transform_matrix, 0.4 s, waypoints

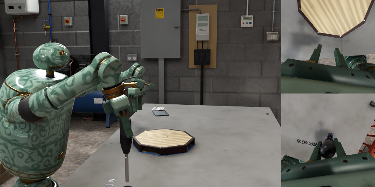R 630 -450 1062, 23 14 -96, 51 -86 0, 36. L 468 330 939, 0 0 -100, -34 -94 0, 40. Base. Camera 905 -1406 1373, -23 95 -19, 97 23 -2
right matrix: 0.829 0.507 0.234 0.630 0.488 -0.862 0.139 -0.450 0.272 -0.001 -0.962 1.062; gripper: 0.036
left matrix: 0.941 -0.339 -0.003 0.468 -0.339 -0.941 -0.001 0.330 -0.003 0.002 -1.000 0.939; gripper: 0.040
base: 0.000 0.000 0.000

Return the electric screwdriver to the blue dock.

right matrix: 0.829 0.507 0.234 0.632 0.488 -0.862 0.139 -0.450 0.272 -0.001 -0.962 0.983; gripper: 0.026
left matrix: 0.941 -0.339 -0.003 0.468 -0.339 -0.941 -0.002 0.331 -0.002 0.003 -1.000 0.939
